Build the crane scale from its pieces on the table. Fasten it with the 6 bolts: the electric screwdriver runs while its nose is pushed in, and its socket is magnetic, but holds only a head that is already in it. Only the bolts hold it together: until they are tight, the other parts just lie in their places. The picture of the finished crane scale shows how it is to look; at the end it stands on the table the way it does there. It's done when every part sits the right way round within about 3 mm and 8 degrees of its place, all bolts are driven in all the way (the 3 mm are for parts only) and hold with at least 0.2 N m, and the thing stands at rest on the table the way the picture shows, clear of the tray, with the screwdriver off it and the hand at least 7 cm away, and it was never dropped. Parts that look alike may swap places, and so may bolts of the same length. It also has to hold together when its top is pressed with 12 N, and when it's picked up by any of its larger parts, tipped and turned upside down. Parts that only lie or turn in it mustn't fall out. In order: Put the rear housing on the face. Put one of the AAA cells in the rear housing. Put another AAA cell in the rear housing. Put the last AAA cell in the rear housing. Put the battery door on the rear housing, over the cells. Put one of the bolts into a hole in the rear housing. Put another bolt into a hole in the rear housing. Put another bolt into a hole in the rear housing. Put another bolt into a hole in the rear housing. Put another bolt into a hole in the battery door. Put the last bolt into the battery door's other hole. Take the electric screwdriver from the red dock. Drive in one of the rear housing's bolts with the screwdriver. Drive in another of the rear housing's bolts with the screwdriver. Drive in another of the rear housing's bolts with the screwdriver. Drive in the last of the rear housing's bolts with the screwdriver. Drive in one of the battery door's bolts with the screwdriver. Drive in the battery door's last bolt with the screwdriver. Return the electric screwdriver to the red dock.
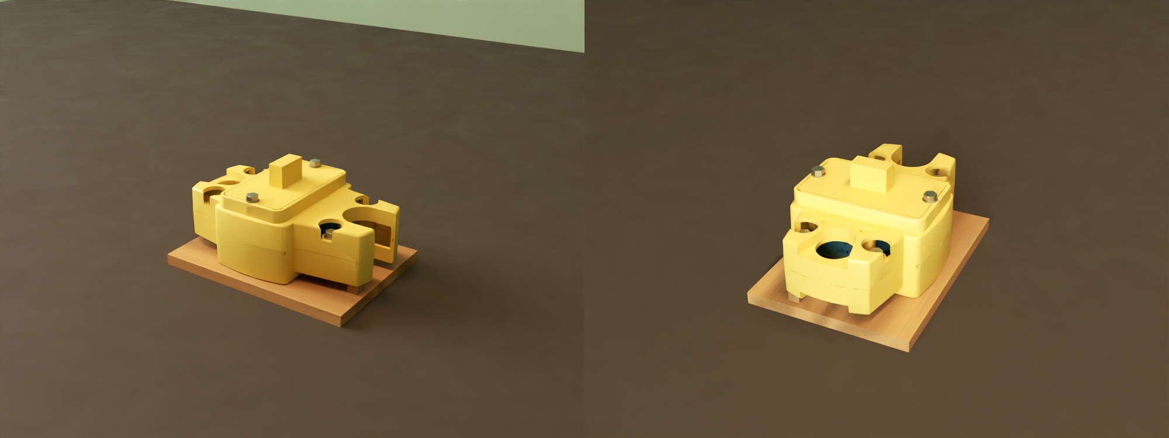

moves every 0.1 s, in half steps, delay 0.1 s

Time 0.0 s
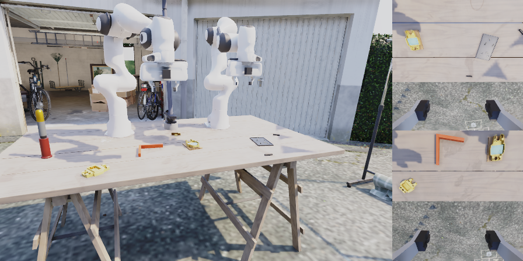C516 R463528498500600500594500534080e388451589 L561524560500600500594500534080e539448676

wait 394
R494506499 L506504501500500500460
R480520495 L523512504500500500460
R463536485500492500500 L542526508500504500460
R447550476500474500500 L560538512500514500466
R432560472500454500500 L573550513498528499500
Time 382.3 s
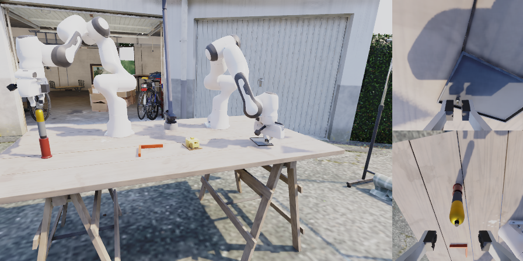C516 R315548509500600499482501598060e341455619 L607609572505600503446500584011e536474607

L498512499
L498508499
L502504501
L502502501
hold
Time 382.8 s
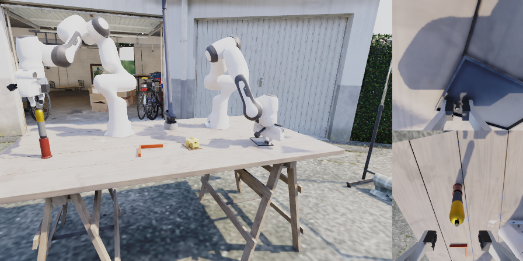C516 R315548509500600499482501598060e341455619 L607611572505600503445500584011e537476606

hold
L500500500500500500489
hold
hold
hold
hold
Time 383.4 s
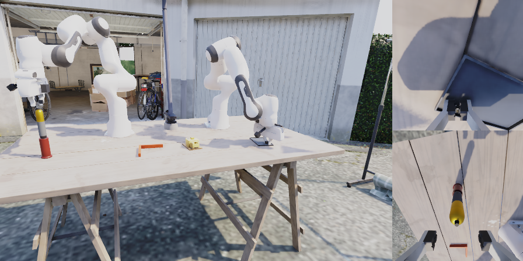C516 R315548509500600499482501598060e341455619 L607611572505600503445500584006e537476606

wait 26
L498490499
L498472499
L486450498498500505500
L464434497492502514500
L435434493485502524500
L411446489481504533500e520436583
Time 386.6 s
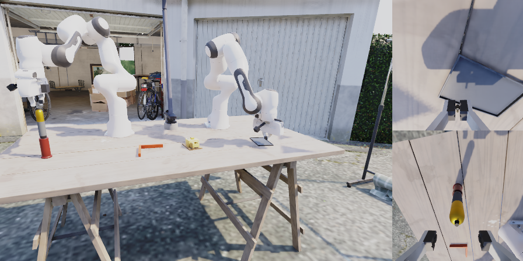C516 R315548509500600499482501598060e340455619 L602600571499600499446501584006e537464618

L395460486479504537500
L387470484478504539500
L382476484478504540500
L380480484478506540500
L380480484478506540500
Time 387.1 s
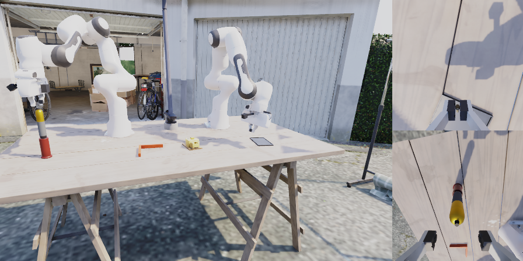C516 R315548509500600499482501598060e340455619 L574591568467592480449500586006e543454635

L380480484479504541500
L382480484479504541500
L385482483478506540500
L385482483478506540500
L383482483479504541500
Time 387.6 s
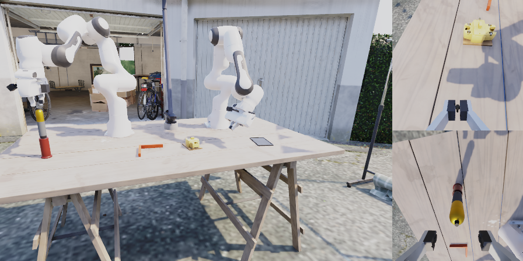C516 R315548509500600499482501598060e341455619 L543586564437570466453500588006e543453637

L384482481479504541500
L386486482479504541500e466518463
L386494482479504541500
L387506484481504542500
L403520487484504536500
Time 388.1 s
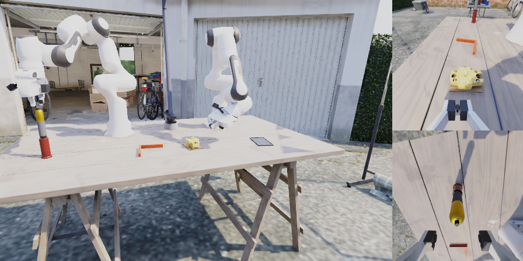C516 R315548509500600499482501598060e341455619 L512583559416537460456499590006e534458628

L430538490489502526500
L460546495493500516500
L485544500
L497532501
L500522500
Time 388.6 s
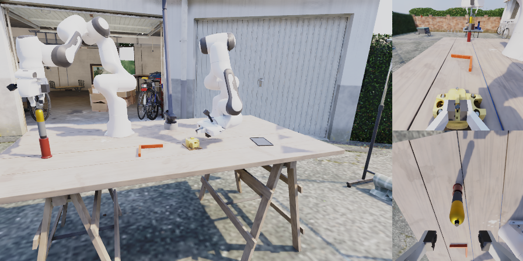C516 R315548509500600499482501598060e341455619 L499592558411519459458499591006e527469614

L501514498
L503508499
hold
hold
hold
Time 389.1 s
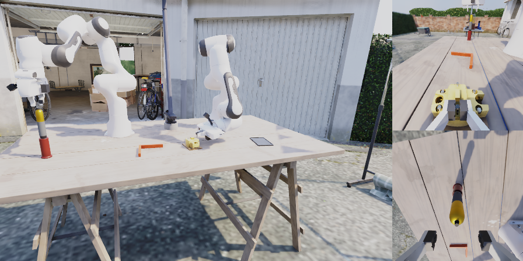C516 R315548509500600499482501598060e341455619 L500595558411520459458499591006e527470613

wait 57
L500504500
L500508500
L500510500
L500506500
L500506500e491506496
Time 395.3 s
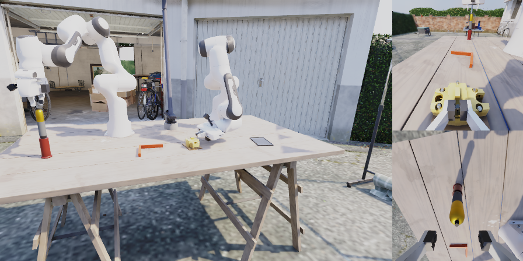C516 R315548509500600499482501598060e341455619 L500596558411519459458499591006e527472611

hold
hold
hold
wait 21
L500502500
L498506499
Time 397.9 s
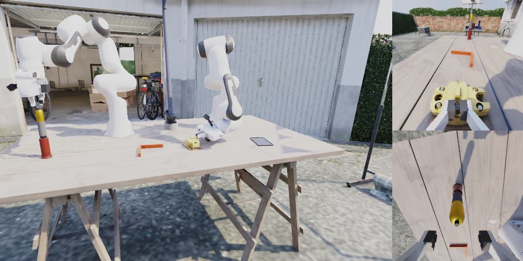C516 R315548509500600499482501598060e341455619 L500597558411520459458499591006e526472611

L498510499
L500510500
L502508501
hold
hold
